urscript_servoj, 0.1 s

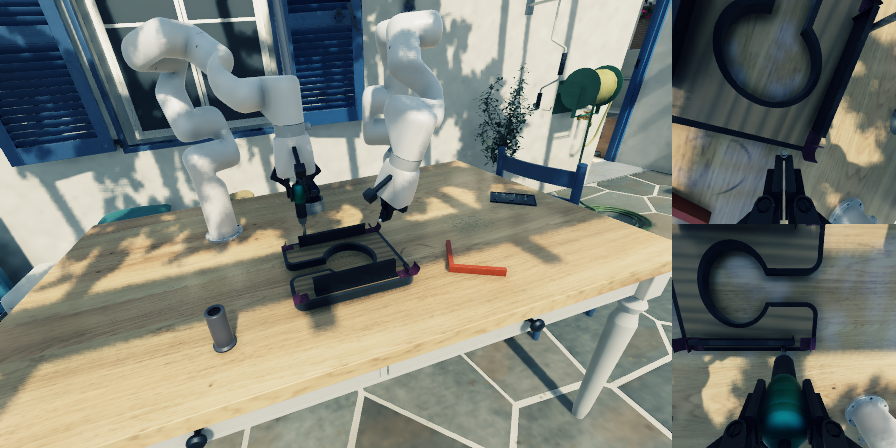R joints 34 -23 11 144 5 59 43, 296 -81 199, 0 -1 -100, -2 -100 1, 36. L joints 32 0 -10 135 18 58 -58, 389 138 126, -27 -18 -95, -89 -34 32, 2. Camera 1072 -183 487, -86 22 -46, 29 95 -8
servoj([0.5968, -0.4015, 0.2005, 2.5110, 0.0881, 1.0336, 0.7522]) # right
rq_move(151) # right
servoj([0.5611, -0.0068, -0.1729, 2.3535, 0.3210, 1.0079, -1.0074]) # left
rq_move(250) # left

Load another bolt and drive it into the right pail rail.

servoj([0.5972, -0.3993, 0.2005, 2.5228, 0.0899, 1.0217, 0.7514]) # right
rq_move(255) # right
servoj([0.6152, -0.0085, -0.1113, 2.3749, 0.3880, 0.9694, -1.0931]) # left
rq_move(255) # left
